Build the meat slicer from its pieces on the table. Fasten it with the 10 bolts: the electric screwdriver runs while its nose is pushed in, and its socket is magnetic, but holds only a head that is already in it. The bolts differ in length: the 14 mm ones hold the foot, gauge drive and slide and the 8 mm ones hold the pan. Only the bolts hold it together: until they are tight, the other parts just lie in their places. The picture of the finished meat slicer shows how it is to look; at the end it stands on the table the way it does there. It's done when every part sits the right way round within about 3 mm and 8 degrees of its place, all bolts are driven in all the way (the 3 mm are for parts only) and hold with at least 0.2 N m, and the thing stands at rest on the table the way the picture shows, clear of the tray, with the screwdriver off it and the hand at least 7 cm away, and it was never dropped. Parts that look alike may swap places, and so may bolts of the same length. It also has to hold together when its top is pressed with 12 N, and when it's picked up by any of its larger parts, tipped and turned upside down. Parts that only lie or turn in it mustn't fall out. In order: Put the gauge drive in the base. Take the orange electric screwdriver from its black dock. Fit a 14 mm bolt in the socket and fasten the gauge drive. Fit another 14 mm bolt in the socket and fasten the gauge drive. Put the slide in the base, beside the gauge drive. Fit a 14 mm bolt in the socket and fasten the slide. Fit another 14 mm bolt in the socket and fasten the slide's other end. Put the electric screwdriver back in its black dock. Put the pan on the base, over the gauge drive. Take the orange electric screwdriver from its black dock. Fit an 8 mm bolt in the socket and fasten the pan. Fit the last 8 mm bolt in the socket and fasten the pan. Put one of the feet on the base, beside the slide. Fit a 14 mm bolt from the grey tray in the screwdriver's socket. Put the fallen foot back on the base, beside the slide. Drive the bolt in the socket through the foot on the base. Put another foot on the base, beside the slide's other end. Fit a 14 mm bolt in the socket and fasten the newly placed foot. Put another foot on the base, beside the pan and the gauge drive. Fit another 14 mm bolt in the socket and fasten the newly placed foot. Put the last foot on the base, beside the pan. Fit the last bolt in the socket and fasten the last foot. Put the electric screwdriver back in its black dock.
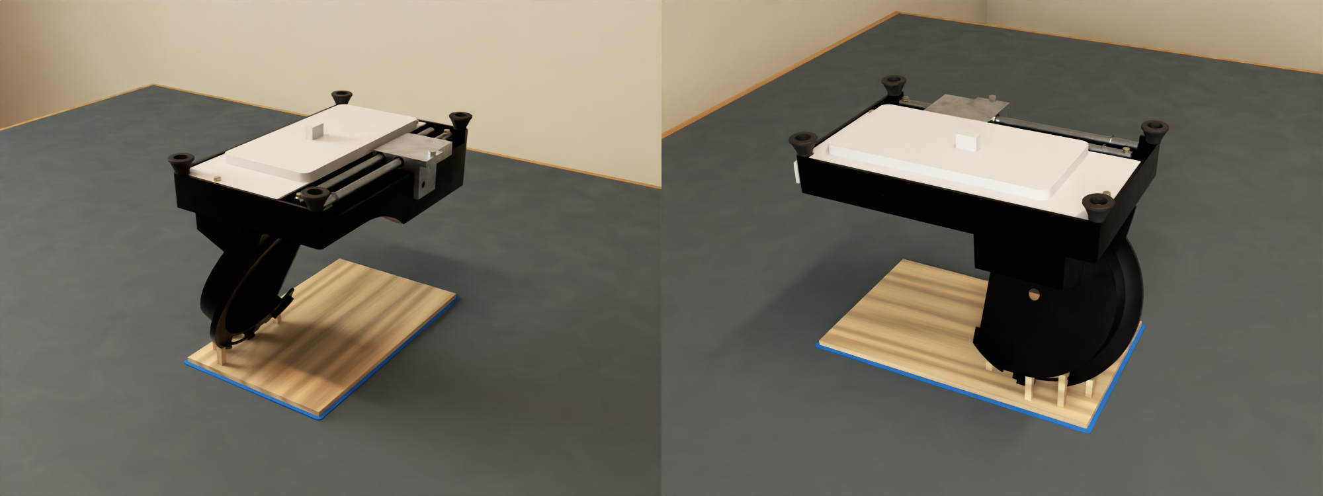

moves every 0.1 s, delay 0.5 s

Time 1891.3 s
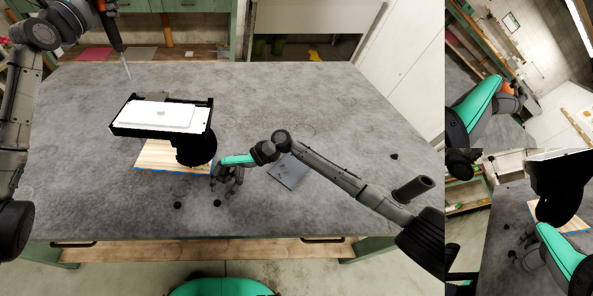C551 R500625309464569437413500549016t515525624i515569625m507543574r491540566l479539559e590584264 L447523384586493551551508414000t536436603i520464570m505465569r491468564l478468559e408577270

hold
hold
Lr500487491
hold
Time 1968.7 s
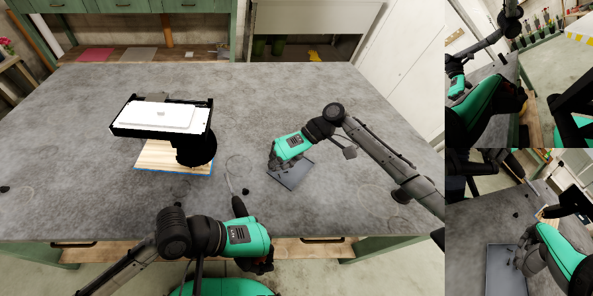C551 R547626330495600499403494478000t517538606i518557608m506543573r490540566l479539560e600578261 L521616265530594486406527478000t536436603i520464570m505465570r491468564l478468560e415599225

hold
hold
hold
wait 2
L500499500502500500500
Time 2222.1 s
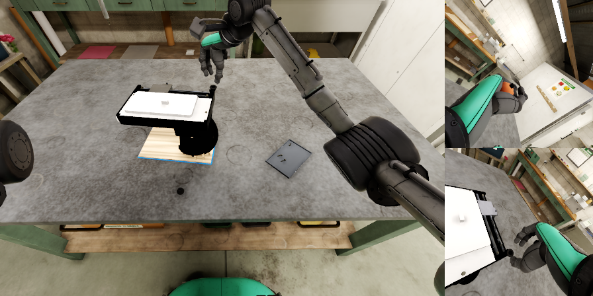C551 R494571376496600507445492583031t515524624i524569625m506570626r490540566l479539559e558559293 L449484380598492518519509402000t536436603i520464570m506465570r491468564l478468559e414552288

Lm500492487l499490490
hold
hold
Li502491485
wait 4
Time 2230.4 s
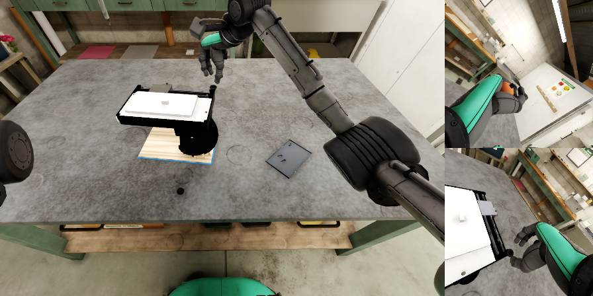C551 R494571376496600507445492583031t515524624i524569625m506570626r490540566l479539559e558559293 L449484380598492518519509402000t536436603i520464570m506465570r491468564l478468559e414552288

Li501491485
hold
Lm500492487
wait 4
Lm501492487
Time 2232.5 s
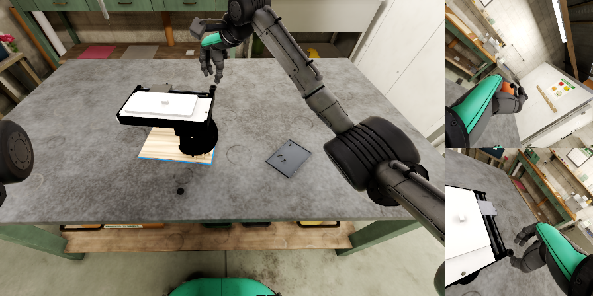C551 R494571376496600507445492583031t515524624i524569625m506570626r490540566l479539559e558559293 L449484380598492518519509402000t536436603i520464570m506465570r491468564l478468559e414552288

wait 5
Lm499492487
Ll499490490
hold
hold
hold
Li501491485m500492487
hold
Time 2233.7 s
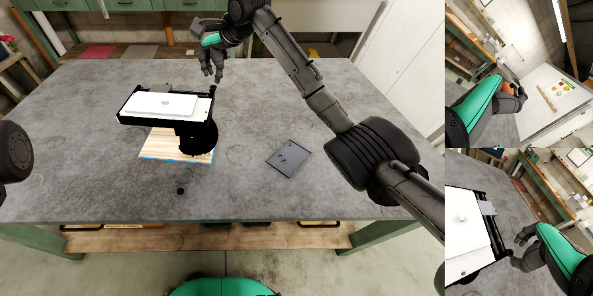C551 R494571376496600507445492583031t515524624i524569625m506570626r490540566l479539559e558559293 L449484380598492518519509402000t536436603i520464570m505465570r491468564l478468559e414552288

Ll500490490
hold
hold
Lm501492487
hold
hold
Li502491485
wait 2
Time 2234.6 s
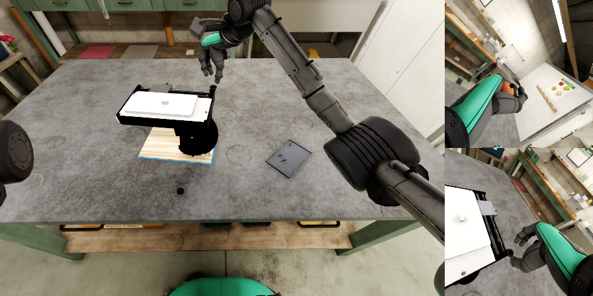C551 R494571376496600507445492583031t515524624i524569625m506570626r490540566l479539559e558559293 L449484380598492518519509402000t536436603i520464570m505465570r491468564l478468559e414552288

hold
hold
Lm500492487
hold
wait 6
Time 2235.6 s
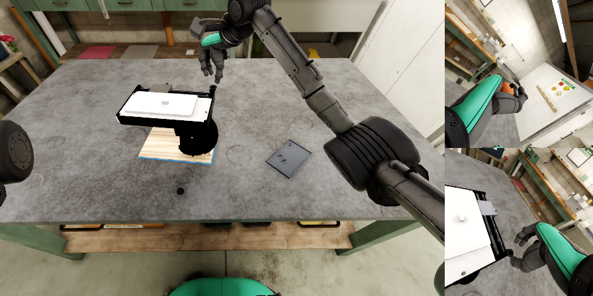C551 R494571376496600507445492583031t515524624i524569625m506570626r490540566l479539559e558559293 L449484380598492518519509402000t536436603i520464570m506465570r491468564l478468559e414552288

hold
hold
hold
hold
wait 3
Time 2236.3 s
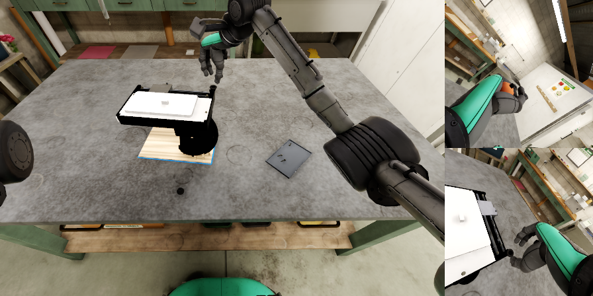C551 R494571376496600507445492583031t515524624i524569625m506570626r490540566l479539559e558559293 L449484380598492518519509402000t536436603i520464570m506465570r491468564l478468559e414552288

hold
Lm499492487
hold
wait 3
Lm500492487
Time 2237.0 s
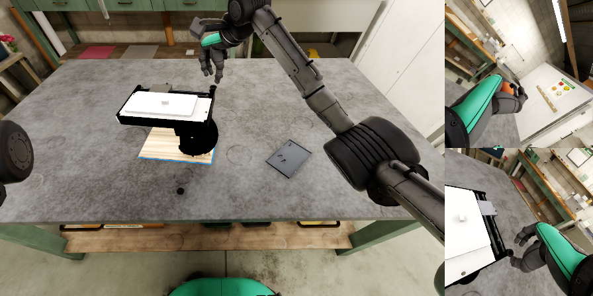C551 R494571376496600507445492583031t515524624i524569625m506570626r490540566l479539559e558559293 L449484380598492518519509402000t536436603i520464570m505465570r491468564l478468559e414552288

hold
hold
hold
hold
hold
Lm501492487
hold
Ll500490489
Li501491485
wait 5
Lm500492487
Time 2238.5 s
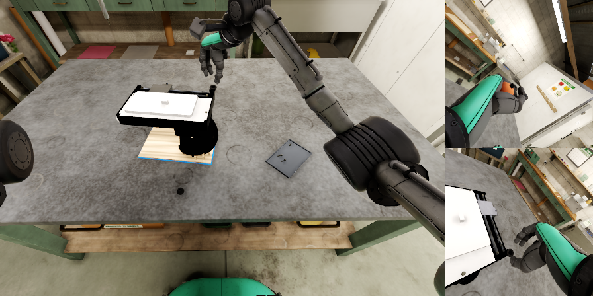C551 R494571376496600507445492583031t515524624i524569625m506570626r490540566l479539559e558559293 L449484380598492518519509402000t536436603i520464570m506465570r491468564l478468559e414552288

hold
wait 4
Ll500490490
hold
hold
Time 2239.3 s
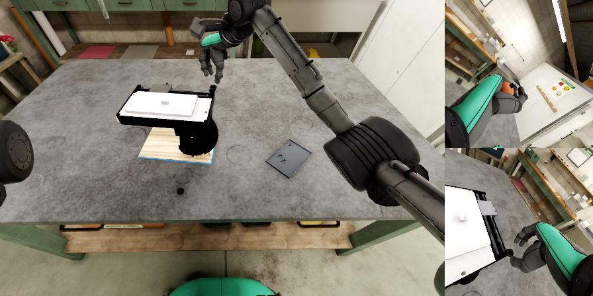C551 R494571376496600507445492583031t515524624i524569625m506570626r490540566l479539559e558559293 L449484380598492518519509402000t536436603i520464570m506465570r491468564l478468559e414552288

Lr499487491
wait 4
Ll499490490
Li502491485
Lm499492487
hold
Lr500487492
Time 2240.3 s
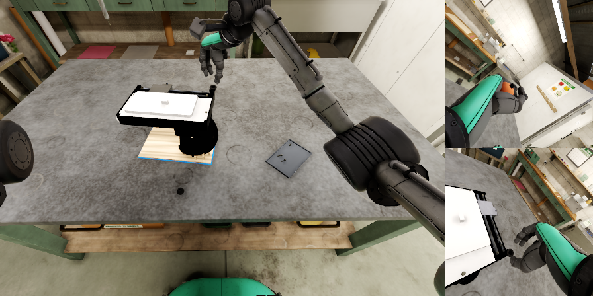C551 R494571376496600507445492583031t515524624i524569625m506570626r490540566l479539559e558559293 L449484380598492518519509402000t536436603i520464570m506465570r490468564l478468559e414552288

Ll500490490
hold
Lm500492487r500487491
hold
hold
hold
Lm501492487
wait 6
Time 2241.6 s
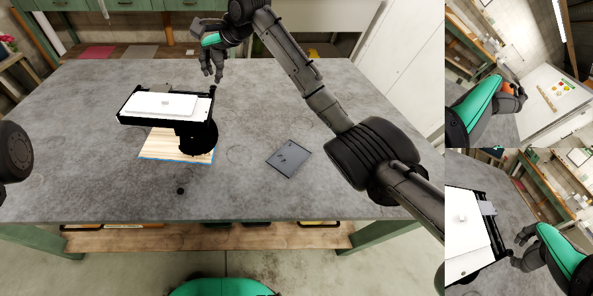C551 R494571376496600507445492583031t515524624i524569625m506570626r490540566l479539559e558559293 L449484380598492518519509402000t536436603i520464570m506465570r491468564l478468559e414552288

hold
hold
hold
Lm500492487
Li502491484
hold
hold
hold
hold
hold
hold
Li501491485r501487491
hold
hold
Lr500487491l500490489
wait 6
Li502491485m499492488
Ll500490490
hold
Lr499487491
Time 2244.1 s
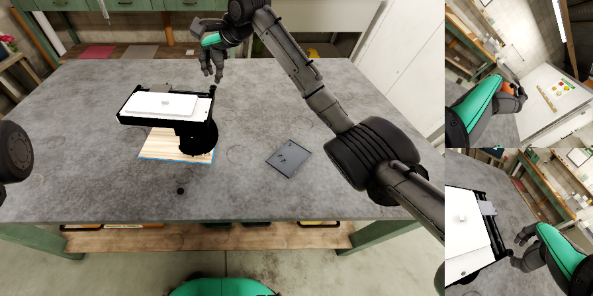C551 R494571376496600507445492583031t515524624i524569625m506570626r490540566l479539559e558559293 L449484380598492518519509402000t536437603i520464570m506465570r491468564l478468559e414552288

hold
hold
Lm500492487
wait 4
Lm501492487
hold
hold
hold
Ll499490490
hold
Lr500487491
hold
hold
Lm500492488
hold
Li501491485l500490490
hold
hold
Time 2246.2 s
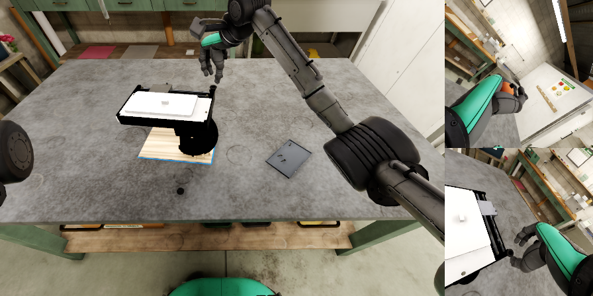C551 R494571376496600507445492583031t515524624i524569625m506570626r490540566l479539559e558559293 L449484380598492518519509402000t536437603i520464570m506465570r491468563l478468559e414552288

hold
hold
hold
hold
Lr500487492
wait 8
Lm499492487r500487491
hold
